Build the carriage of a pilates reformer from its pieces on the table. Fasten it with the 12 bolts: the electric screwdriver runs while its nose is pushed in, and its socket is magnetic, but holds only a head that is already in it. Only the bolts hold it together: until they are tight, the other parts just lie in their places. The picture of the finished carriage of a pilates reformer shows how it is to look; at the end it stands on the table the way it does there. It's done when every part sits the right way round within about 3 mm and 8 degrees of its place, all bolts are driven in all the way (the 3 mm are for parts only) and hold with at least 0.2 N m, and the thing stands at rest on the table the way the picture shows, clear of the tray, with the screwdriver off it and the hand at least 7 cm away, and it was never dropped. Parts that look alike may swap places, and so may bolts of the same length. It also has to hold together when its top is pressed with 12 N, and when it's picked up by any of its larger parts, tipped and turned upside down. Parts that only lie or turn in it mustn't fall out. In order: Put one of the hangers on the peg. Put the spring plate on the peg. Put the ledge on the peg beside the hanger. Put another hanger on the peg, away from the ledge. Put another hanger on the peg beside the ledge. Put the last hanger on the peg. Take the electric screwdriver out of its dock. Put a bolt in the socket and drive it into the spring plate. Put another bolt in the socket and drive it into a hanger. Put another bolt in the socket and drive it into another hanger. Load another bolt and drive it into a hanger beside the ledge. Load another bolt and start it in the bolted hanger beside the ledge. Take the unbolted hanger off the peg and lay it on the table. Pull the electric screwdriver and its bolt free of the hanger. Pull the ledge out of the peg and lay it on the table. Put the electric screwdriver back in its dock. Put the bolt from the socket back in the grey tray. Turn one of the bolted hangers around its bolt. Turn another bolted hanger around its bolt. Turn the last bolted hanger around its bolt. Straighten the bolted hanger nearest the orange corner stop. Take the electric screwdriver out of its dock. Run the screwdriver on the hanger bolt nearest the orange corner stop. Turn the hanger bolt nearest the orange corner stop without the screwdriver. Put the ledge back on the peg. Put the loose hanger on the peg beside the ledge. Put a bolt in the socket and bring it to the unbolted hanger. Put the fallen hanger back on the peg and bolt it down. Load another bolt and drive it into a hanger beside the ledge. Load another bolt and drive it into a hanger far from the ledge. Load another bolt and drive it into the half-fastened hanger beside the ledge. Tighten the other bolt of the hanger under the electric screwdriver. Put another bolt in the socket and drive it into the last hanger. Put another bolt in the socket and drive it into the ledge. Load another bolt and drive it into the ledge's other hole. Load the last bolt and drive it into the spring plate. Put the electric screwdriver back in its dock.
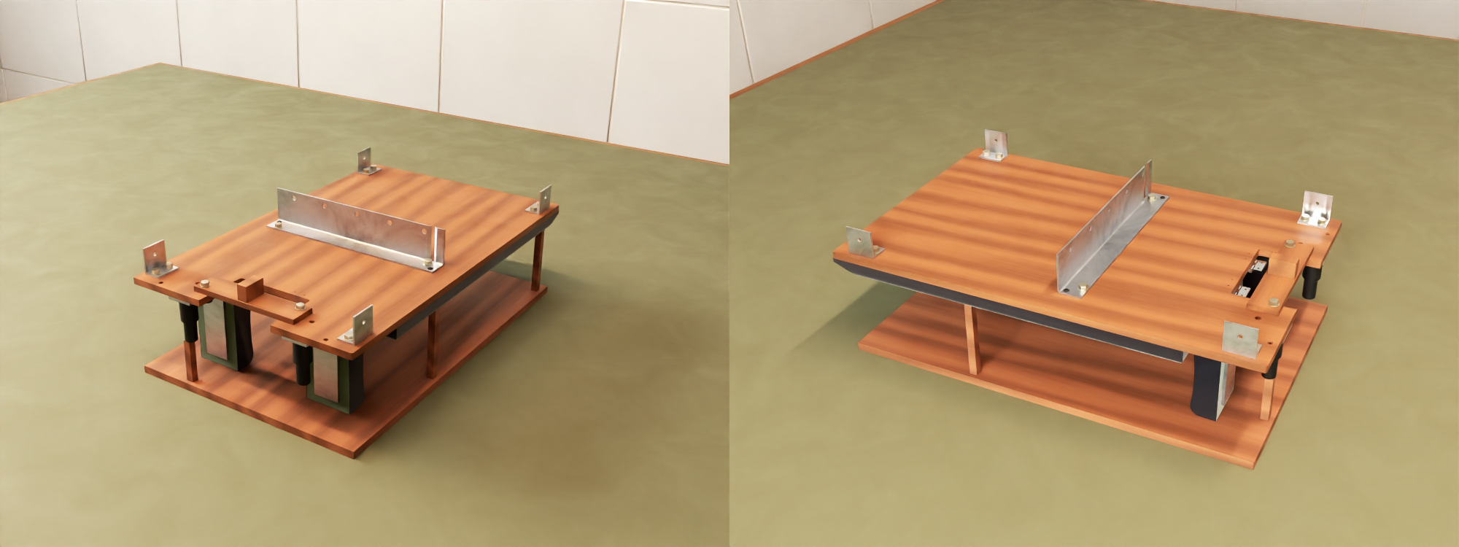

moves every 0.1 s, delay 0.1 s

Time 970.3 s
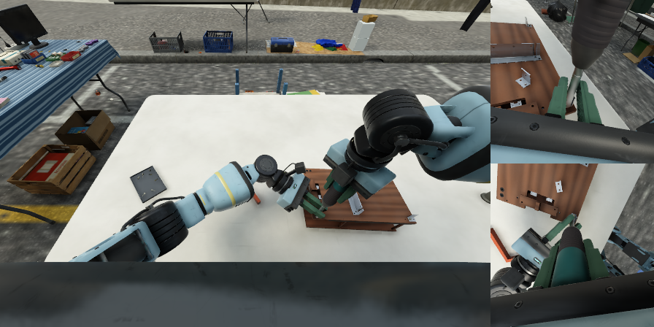C551 R556596307500600500550500413033e628546280 L559623306580530449446500416015e454598288

hold
hold
hold
hold
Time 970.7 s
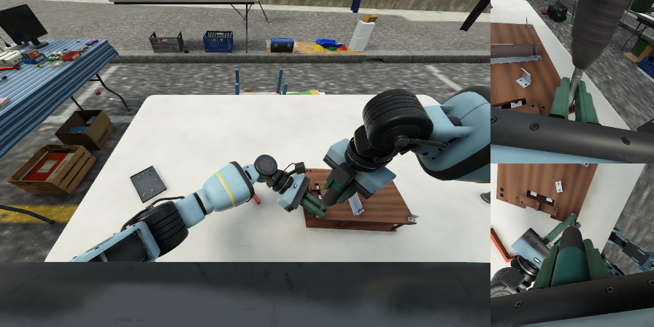C551 R556596307500600500550500413033e628546280 L559623306580530449446500416010e454598288

L500500500
hold
hold
hold
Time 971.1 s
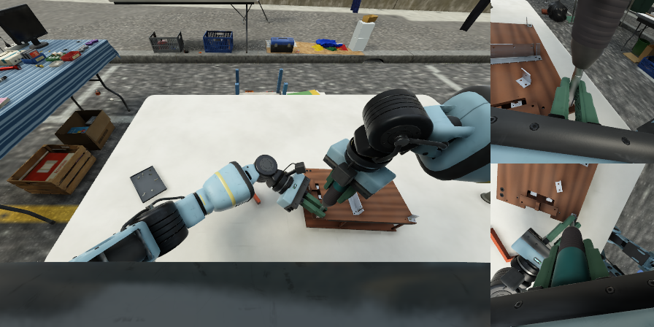C551 R556596307500600500550500413033e628546280 L559623306580530449446500416010e454598288

hold
hold
L500500501500495501500
L501500501500488501500
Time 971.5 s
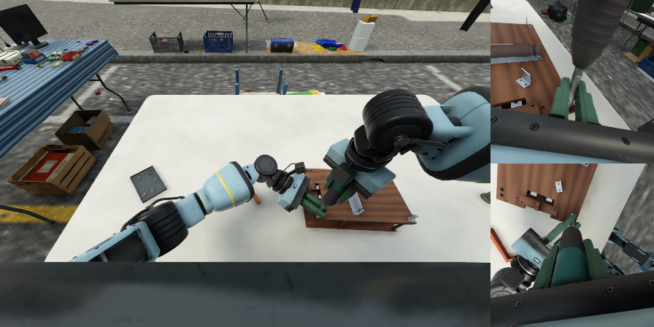C551 R556596307500600500550500413033e628546280 L560623306583531453451500413010e453599287

L501500502500483500500
L500500502500482500500
L500500502500483500500e477509492
L500500502499483500500
